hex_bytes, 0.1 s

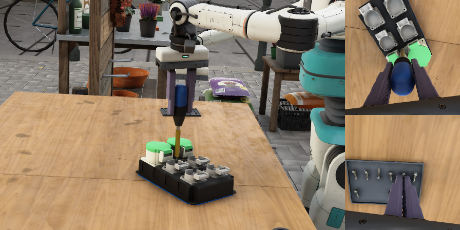R 97 588 2159, 0 100 -3, 100 0 5, 3. L 42 401 1470, 1 99 12, -95 5 -31, 36. Base. Camera 1363, 2 27 96, 100 -6 0

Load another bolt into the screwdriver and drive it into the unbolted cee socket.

800800800800800800FFC7B77DC8007DE866804FF4800800800
